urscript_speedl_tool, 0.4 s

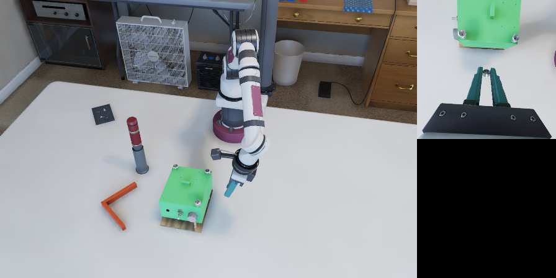R 31 903 754, -26 95 19, 28 -11 95, 17. Camera 1787, -2 68 73, 100 3 0

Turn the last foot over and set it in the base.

speedl(in_tool([0.141, -0.044, 0.000, -0.11, 0.64, 0.22]), a=5)
rq_move(219)
